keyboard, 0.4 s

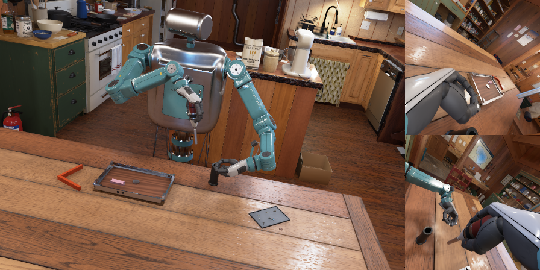R 38 591 1362, 16 98 -11, 62 -18 -76, 25, tips 15 24 124, 23 65 125, 6 64 125. L 150 767 1299, -82 17 54, 47 -33 82, 0, tips 18 -39 106, 20 -51 108, 7 -45 63. Base. Camera 911, 5 44 90, 99 -12 0

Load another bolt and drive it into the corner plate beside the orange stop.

R> x15 L> a65 r22 w40 i3 e13 j17
